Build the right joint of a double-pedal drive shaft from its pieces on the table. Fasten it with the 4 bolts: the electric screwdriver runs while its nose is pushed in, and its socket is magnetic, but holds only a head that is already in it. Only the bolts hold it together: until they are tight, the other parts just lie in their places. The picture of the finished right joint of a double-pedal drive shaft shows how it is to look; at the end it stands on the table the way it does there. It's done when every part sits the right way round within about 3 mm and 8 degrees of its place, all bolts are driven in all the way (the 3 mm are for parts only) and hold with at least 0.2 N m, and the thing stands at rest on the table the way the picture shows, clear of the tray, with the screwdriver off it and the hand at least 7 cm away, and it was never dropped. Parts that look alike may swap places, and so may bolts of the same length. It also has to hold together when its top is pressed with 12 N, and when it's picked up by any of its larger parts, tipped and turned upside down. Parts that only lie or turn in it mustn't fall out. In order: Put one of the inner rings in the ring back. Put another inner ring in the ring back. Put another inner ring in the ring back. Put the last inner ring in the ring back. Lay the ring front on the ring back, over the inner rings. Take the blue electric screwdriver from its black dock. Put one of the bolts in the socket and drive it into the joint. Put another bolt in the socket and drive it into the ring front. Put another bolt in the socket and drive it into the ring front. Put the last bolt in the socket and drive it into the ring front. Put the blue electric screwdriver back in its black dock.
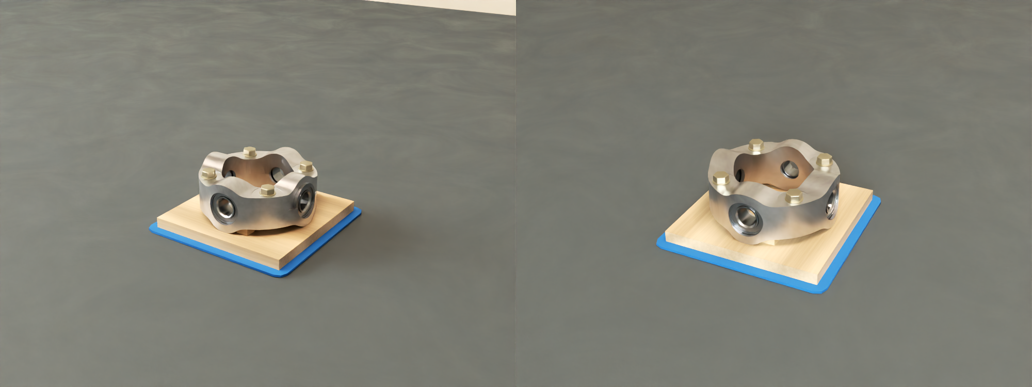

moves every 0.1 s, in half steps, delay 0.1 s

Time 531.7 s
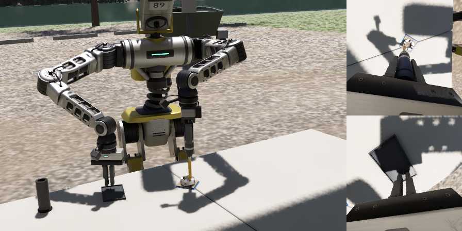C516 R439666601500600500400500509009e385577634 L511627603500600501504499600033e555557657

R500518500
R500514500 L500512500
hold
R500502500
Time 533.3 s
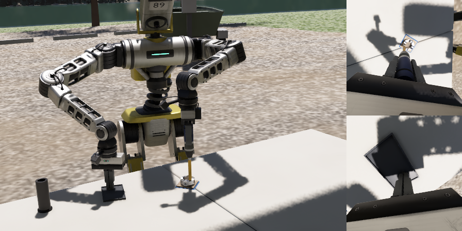C516 R439669601500600500401500511002e385578634 L511628603501600500504500600033e556558657

hold
L500510500
hold
hold
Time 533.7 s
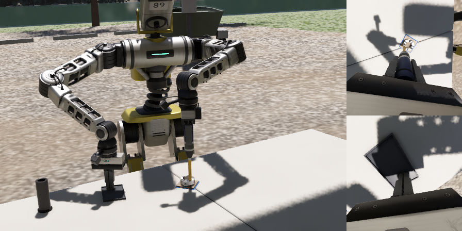C516 R439669601500600500401500511002e385578634 L511628603500600500504500600033e556558657

hold
hold
hold
L500510500
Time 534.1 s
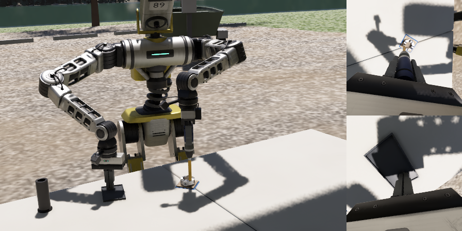C516 R439669601500600500401500511002e385578634 L511628603501600500504500600033e556558657

hold
L500510498
hold
L500510500
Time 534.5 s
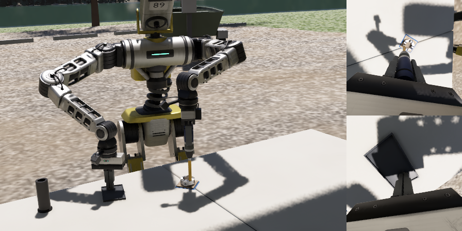C516 R439669601500600500401500511002e385578634 L511628603500600501504499600033e555558657

hold
hold
hold
hold
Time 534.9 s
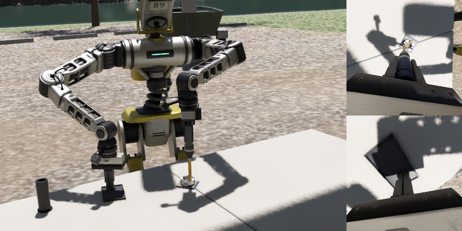C516 R439669601500600500401500511002e385578634 L511628603500600501504499600033e555558657

hold
hold
hold
L500510500
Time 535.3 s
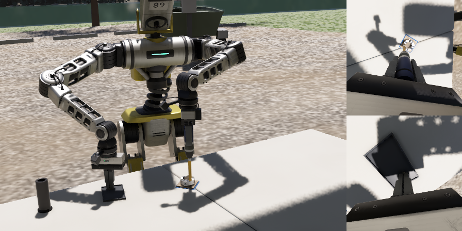C516 R439669601500600500401500511002e385578634 L511628603500600501504499600033e555558657

hold
L500510502
hold
L500510500
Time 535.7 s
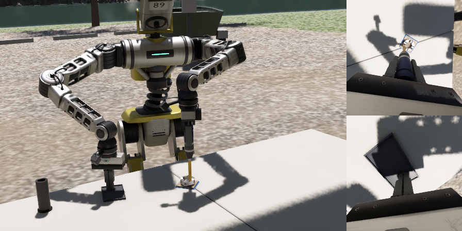C516 R439669601500600500401500511002e385578634 L511629603500600500504500600033e556558657

hold
L500510500
hold
hold
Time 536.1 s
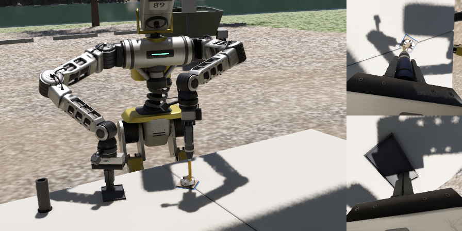C516 R439669601500600500401500511002e385578634 L511629603500600500504500600033e556558657

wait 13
R500496500
R500490500
R506478498500496498500
R512468499500492494500
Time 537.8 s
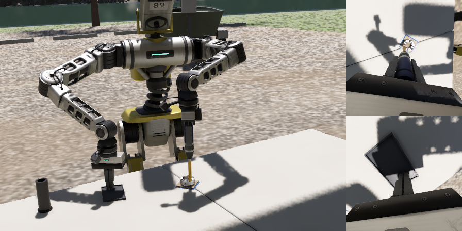C516 R439667601500600500400500510002e385577634 L511629603500600500504500600033e556558657

R520466501499480488500
R528470500501466482500
R540476499500452472500
R550480503500442466500
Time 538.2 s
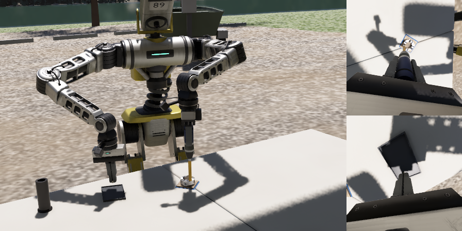C516 R445660602514599501402514486002e382575636 L511629603500600500504500600033e556558657

R556482502498438462500e500502500
R558482502496438462500
R556484502491438460500
R554486505487438459500
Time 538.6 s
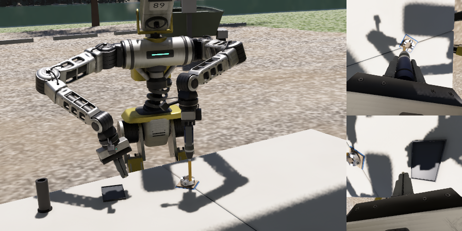C516 R456657602535593509421535449002e383577635 L511629603500600500504500600033e556558657

R553488507481442457500
R553490509479444455500
R553494507475448453500
R554498501469452454500
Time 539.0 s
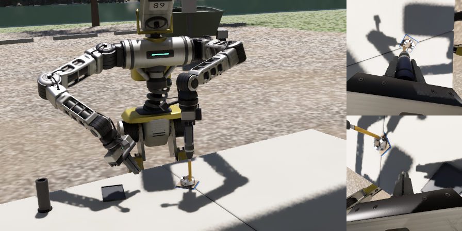C516 R467654604558580517464544418002e384584636 L511629603500600500504500600033e556558657

R554498501465454452500
R556496502463458450500
R556498504463462452500
R556500504463464454500
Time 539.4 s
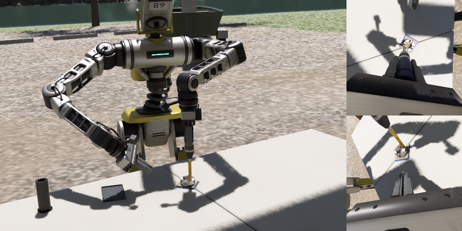C516 R479654604577561521506526404002e389595638 L511629603500600500504500600033e556558657

R555504507470470462500
R551510511478478473500
R547514511487488485500
R541516511494494492500
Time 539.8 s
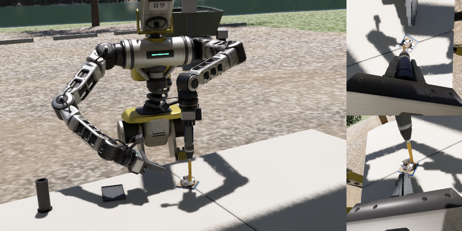C516 R492655606585545527530501405002e398604639 L511629603500600500504500600033e556558657

R531514508
R520510505
R510506503
hold
